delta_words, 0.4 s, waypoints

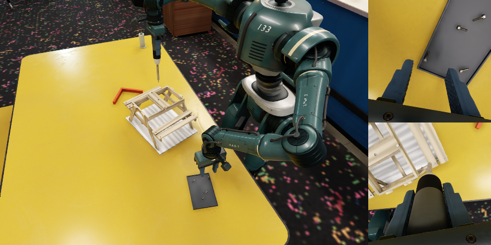R -125 555 1029, -1 100 -9, -42 8 90, 36. L 97 828 561, 0 100 1, -93 0 -36, 44. Base. Camera 885, 0 70 71, 100 0 0

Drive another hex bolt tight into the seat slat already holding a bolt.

R left 14 down 34 away 24 tipaway 5 ccw 1 close 36 L right 2 down 2 tipaway 0 B500500500
